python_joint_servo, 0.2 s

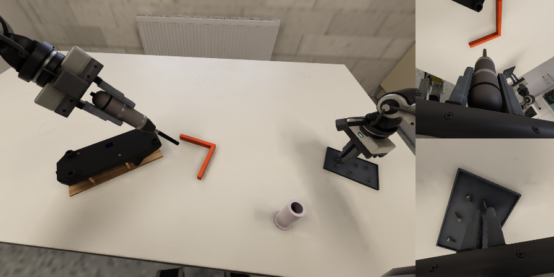R joints 41 77 -58 90 -100 74 -78, 387 -469 28, 0 0 -100, 100 0 0, 9. L joints 77 59 -69 110 -68 72 84, 418 140 242, 1 -62 -78, 59 -63 51, 35. Torso joints 385. Base. Head -6 50. Camera 117 -8 494, 64 -7 -77, -10 -99 0
right.servo_j([0.714, 1.336, -1.019, 1.572, -1.752, 1.285, -1.366])
right.gripper.move(0.009)
left.servo_j([1.341, 1.038, -1.197, 1.918, -1.186, 1.254, 1.458])
left.gripper.move(0.035)
torso.move(0.385)
base.move(0.000, 0.000, 0.000)
head.move(-0.104, 0.873)

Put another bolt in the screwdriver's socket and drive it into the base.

right.servo_j([0.712, 1.336, -1.020, 1.570, -1.753, 1.283, -1.367])
left.servo_j([1.341, 1.039, -1.195, 1.918, -1.183, 1.254, 1.457])
left.gripper.move(0.025)
